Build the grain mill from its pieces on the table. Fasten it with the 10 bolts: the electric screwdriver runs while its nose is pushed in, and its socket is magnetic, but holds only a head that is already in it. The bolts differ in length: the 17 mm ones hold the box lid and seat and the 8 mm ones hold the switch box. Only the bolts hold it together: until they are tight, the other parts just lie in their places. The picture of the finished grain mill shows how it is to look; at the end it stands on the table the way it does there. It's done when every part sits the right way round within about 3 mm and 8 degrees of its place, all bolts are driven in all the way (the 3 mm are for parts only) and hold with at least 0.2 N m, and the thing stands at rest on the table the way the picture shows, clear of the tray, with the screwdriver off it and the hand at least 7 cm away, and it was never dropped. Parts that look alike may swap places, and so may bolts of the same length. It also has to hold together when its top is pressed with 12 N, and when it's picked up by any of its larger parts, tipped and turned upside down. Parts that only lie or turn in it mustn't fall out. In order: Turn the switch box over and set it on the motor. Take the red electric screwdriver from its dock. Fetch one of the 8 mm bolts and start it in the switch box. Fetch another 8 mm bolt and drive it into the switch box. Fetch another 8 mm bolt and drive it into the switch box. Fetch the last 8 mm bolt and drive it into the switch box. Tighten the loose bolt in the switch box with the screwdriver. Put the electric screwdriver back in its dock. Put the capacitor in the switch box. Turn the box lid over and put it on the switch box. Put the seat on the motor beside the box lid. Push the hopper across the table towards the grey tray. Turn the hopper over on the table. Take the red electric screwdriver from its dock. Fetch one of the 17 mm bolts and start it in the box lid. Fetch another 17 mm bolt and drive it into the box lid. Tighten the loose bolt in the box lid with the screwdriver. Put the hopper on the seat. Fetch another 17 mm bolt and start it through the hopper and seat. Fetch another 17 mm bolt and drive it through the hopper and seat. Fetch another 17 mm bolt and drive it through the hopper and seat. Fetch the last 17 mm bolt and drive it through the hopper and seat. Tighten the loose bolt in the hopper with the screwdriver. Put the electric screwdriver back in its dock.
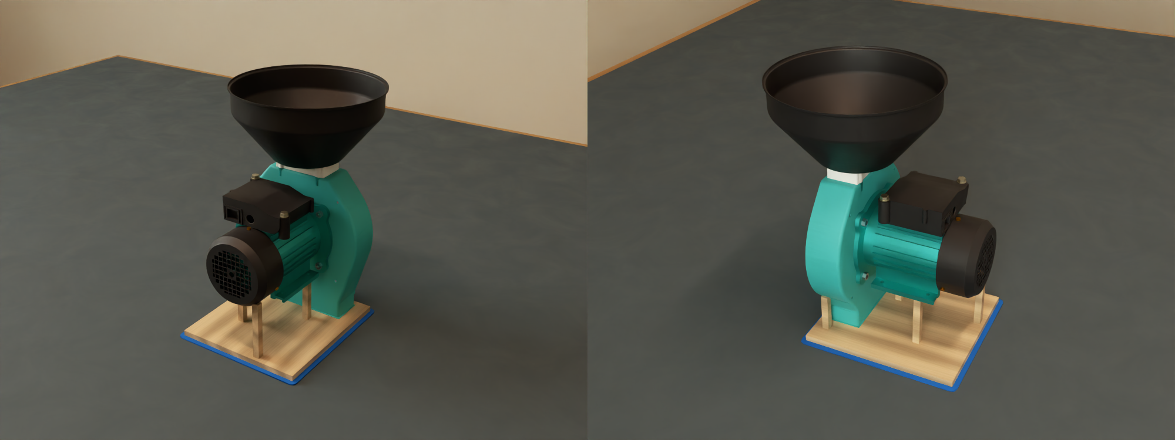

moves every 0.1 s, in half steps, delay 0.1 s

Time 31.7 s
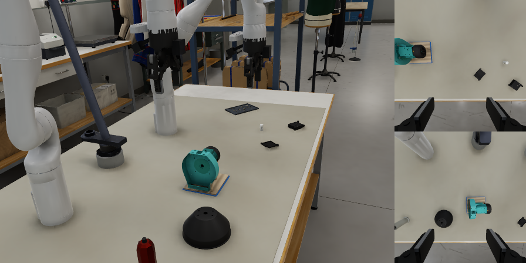C523 R478561474500600500543500590085e402474453 L547579534500600500544500590085e515489606

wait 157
L502492504
L506484508500498500500
L522500525500488500500
L538530546500480500500
L555552563500474500500
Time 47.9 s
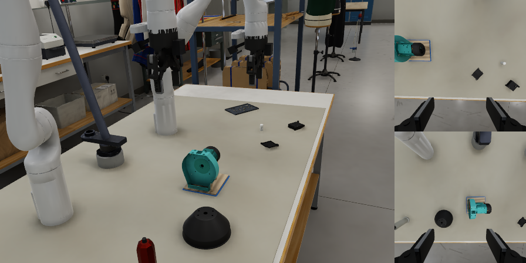C523 R478561474500600500543500590085e402474453 L550578537500600500539500592085e514489607

L560556565500470500475
L561560567500468500500
L559564568500470500500
L557564568500470500500
L558562570500470500500
